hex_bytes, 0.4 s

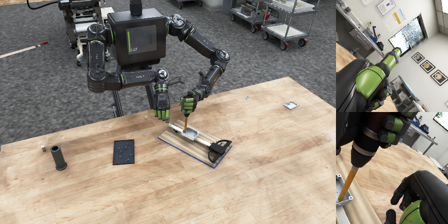R 4 812 956, 11 95 -28, -2 -28 -96, 1, tips 17 35 107, 18 59 108, 6 43 74, -10 40 66, -21 39 60. L 36 672 932, -92 -13 -36, -38 16 91, 0, tips 68 -94 80, 22 -37 73, 5 -31 66, -11 -30 65, -29 -43 74. Base. Camera 907, 0 62 79, 100 -1 0

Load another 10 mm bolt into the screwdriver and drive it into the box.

800800800800800800FD78008008008008008008008008008008008008008008007E5804803800800800FFF800800800800800800800800800800800800800800800800800800
